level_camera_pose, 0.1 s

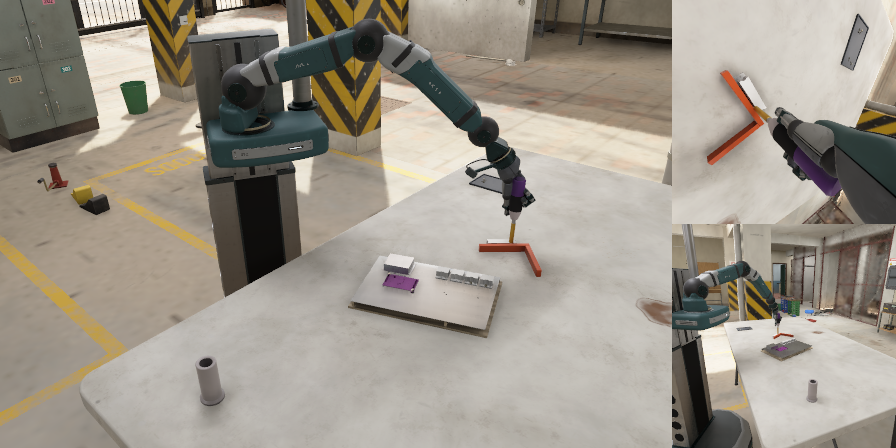R 474 673 1282, 49 54 -68, 36 59 73, 0, tips 71 93 77, 22 47 84, 5 40 72. Base. Camera 815, -2 48 88, 100 4 0
R619668570549554432536559573000t500500500i500500500m500500500 B500500500

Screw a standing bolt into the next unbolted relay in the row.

R618668570550554432536559573000t493502502i500498493m500502493
